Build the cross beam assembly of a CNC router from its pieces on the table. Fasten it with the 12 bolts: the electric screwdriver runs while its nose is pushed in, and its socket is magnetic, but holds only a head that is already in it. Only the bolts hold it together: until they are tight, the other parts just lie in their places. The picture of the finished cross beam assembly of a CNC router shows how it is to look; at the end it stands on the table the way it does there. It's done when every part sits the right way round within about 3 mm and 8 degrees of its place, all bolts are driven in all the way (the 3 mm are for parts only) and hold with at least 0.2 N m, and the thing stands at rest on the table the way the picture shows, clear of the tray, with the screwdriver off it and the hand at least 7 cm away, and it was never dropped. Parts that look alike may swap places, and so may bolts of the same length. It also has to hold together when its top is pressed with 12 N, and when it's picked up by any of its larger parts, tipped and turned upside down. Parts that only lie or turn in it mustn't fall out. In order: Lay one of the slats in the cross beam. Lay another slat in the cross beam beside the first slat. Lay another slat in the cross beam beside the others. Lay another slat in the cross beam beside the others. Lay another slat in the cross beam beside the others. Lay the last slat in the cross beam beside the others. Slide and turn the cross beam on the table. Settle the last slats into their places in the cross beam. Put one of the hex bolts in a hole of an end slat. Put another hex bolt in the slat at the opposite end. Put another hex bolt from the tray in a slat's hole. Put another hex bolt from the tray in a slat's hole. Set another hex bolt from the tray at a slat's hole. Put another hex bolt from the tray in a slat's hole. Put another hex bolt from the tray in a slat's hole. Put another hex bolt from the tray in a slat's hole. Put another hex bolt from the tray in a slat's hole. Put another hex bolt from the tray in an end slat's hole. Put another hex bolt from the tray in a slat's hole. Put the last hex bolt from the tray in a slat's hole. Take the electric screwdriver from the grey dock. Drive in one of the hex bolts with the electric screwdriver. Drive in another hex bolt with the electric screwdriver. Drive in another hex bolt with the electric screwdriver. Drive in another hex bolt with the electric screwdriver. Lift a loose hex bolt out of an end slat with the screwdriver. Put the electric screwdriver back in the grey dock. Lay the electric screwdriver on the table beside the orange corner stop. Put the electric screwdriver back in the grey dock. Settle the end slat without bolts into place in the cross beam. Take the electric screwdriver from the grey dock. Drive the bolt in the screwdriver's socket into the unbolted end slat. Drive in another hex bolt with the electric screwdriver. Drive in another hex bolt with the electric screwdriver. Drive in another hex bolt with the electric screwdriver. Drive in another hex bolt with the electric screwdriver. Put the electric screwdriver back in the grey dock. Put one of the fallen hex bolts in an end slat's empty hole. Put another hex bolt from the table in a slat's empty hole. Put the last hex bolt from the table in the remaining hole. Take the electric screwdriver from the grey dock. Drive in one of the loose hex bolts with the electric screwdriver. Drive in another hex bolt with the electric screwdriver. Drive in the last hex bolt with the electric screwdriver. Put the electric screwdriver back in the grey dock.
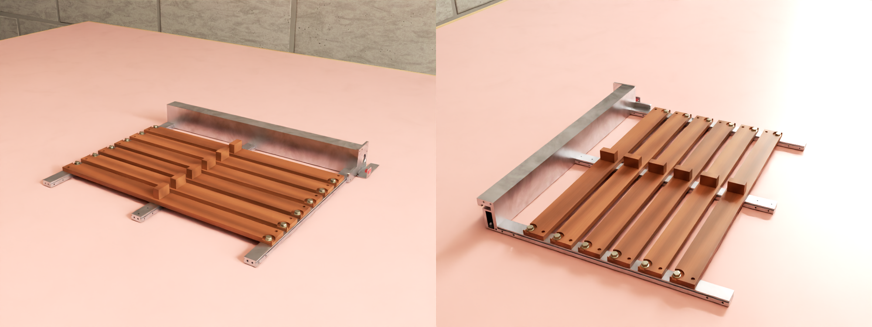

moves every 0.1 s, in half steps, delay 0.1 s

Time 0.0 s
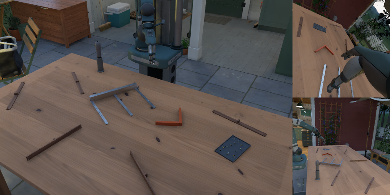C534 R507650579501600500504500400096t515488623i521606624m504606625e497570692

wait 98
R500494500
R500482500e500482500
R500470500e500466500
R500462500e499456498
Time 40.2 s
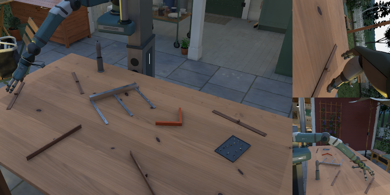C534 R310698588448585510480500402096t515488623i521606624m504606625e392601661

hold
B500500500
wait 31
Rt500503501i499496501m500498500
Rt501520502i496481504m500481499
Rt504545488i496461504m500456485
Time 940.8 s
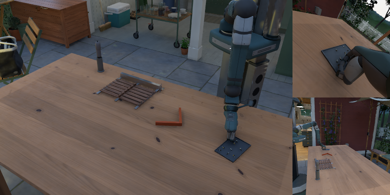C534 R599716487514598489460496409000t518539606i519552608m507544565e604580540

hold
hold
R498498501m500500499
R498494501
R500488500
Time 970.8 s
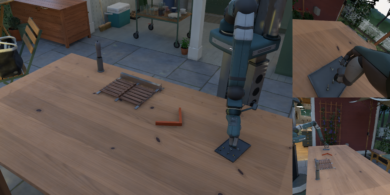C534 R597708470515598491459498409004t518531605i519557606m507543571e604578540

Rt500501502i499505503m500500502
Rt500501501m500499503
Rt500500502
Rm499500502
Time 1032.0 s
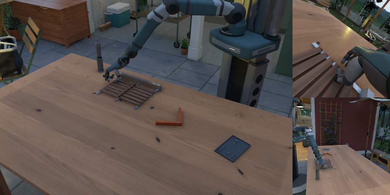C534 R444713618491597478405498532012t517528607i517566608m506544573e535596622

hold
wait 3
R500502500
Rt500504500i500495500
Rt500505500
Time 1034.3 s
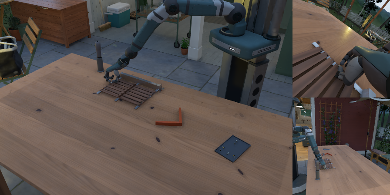C534 R444713618491597478405498532000t518536606i518558608m506543573e535597622

hold
Ri500501500
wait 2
Rt500499500
R500492500
R501482502
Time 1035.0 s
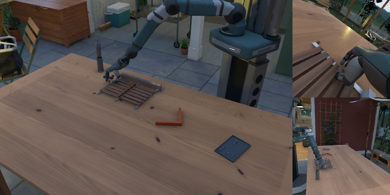C534 R444713618491597478405498532004t518533606i518561608m506543574e535597622

R504476520500504500500
R507478539500506500500
R508488532
R502494512500502500500
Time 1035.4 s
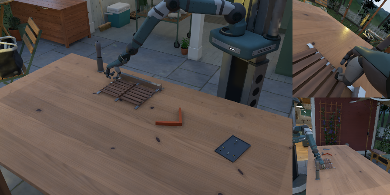C534 R445709623490597479406498535004t518533606i518561608m506543574e536592624

hold
hold
R500500500
hold
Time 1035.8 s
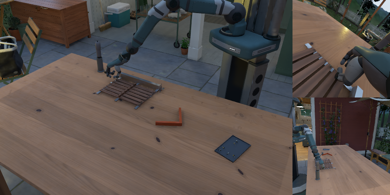C534 R445708624490597479406498535004t518533606i518561608m506543574e536592624

hold
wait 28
Rt500504500i500495500
R496502493493508504500t500505500
R491504484486516508500i501495500
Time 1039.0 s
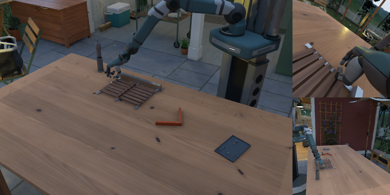C534 R445708623489597478407498536001t518535606i518558608m506543574e536592624

R492504481481518510500i501495499
R492502481481520510500i501495499
R493504483479520511500t500501500i500496500
R492506481479518511500t500502500
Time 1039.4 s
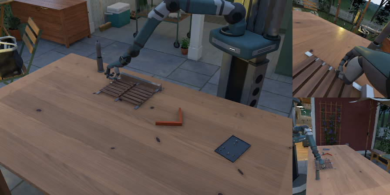C534 R443709618477591465414497551000t518538606i519552608m506543574e536594623

R489508476484512509500t500504500
R488510473491506505500t500504500
R491514480495502503500t500500499
R497518490498500501500t500501499i500497498m500500499
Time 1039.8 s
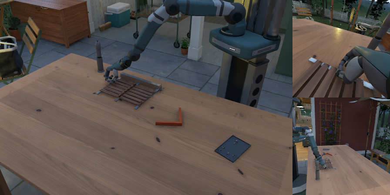C534 R440711614471587459417498556000t517540607i519552609m506543574e535597621

R498510496i501497498m500500497
R500504500
Rm500500497
Ri500498499
hold
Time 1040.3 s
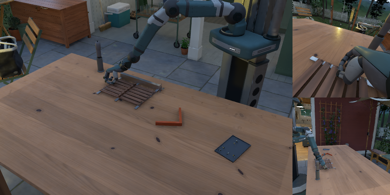C534 R440713613471586459417498556000t517539606i520551608m506543570e535600620

hold
R503500501
R504502503
R505502504
R505502504
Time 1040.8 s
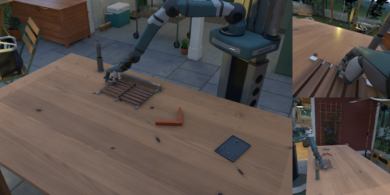C534 R441713613471586459417498556000t517539606i519551608m506543570e535599620

R506500506
R507500505500502500500
R506498503
R505496504
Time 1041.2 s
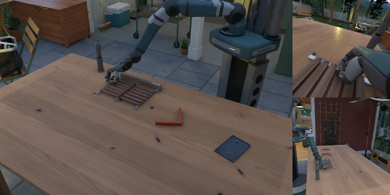C534 R442713614470586459417498556000t517540606i519550607m506543570e535598621

R505496504
R505496504
R502492504
R499488503502498499500
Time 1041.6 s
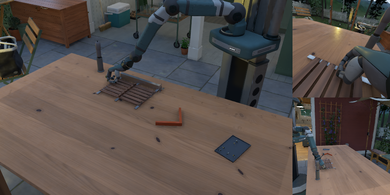C534 R443712615470587460418498557000t517540606i519550607m506543570e535597621

R502490508511492494500
R504494516518484491500
R505494522521480489500
R506496524523480488500
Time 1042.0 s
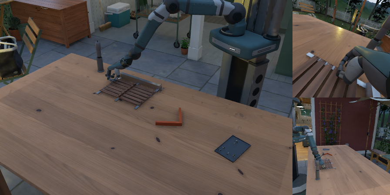C534 R444711618477591466413497550000t517540606i519550607m506543570e535595622

R506496524523478488500
R506494520519480490500
R502490512512488493500
R501490506
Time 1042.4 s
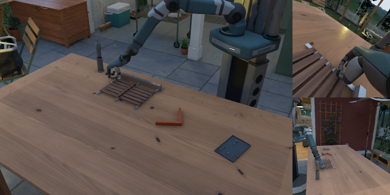C534 R445710623489597478407498536000t517540606i519550607m506543570e536593624

R501492502
hold
hold
hold
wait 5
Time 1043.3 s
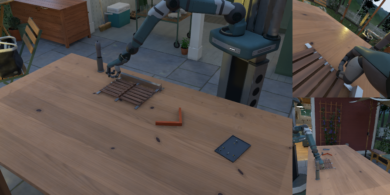C534 R446708623490597479406498535000t517540606i519550607m506543570e536592624

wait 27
R499484498t500500499i500501500
R501462497t500497500i499506500m500500502
R504450478500496500500t500494500i499510500m500500504
R505450450502490499500t500494501i499509501m500500504
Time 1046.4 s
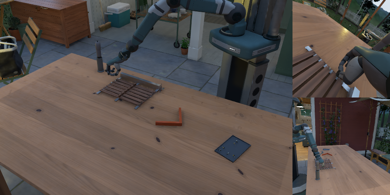C534 R446703623490597478406498535000t517538606i519554607m506543571e537588624

R507466424502486499500
R511486406502484499500t500498500
R517498397500482500500
R520500394500482500500
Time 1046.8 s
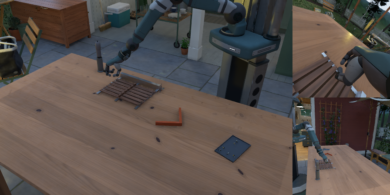C534 R448697606492597478403498524003t517533606i518561608m506543574e539581617

R525500394500482500500
R526498393500482500500
R529498394502480499500
R533496393502480499500
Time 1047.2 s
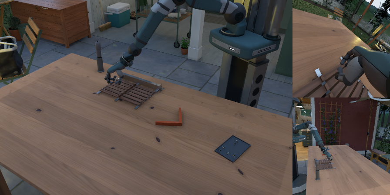C534 R453697583495597478401498511004t517533606i518561608m506543574e540580606

R537498396500482500500
R538500398500482500500
R542502400500482500500
R544502401502482499500
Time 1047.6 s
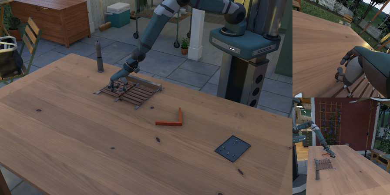C534 R461697561499598478400498496004t517533606i518561608m506543574e543579596

R549500405502482499500
R553498408500482500500
R556498411500480500500
R559500411502480499500
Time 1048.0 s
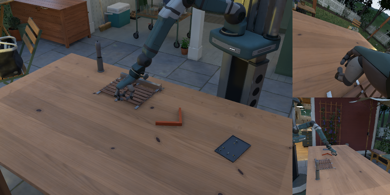C534 R472697542502598479402498482004t517533606i518561608m506543574e547578586

R563502414500480500500
R566502417500480500500
R568500420500482500500
R571500421500482500500
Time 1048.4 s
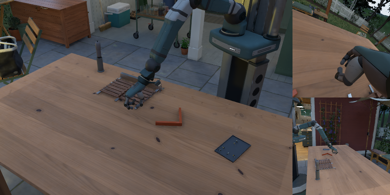C534 R486697524504598481406498467004t517533606i518561608m506543574e553576577

R572502423502480499500
R575502423502480499500
R577502427500480500500
R578500431500480500500
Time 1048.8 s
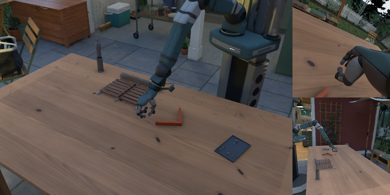C534 R501698507507598483411498454004t517533606i518561608m506543574e559576568

R580498434500480500500
R583498435500480500500
R587500437500480500500
R591502442500482500500
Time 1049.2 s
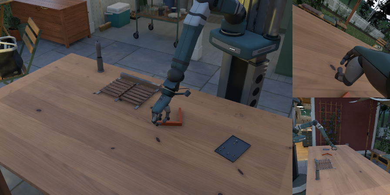C534 R519698494509598485419498441004t517533606i518561608m506543574e567575560

R593500445500482500500
R595500449500480500500
R601498450500480500500
R603498456500480500500
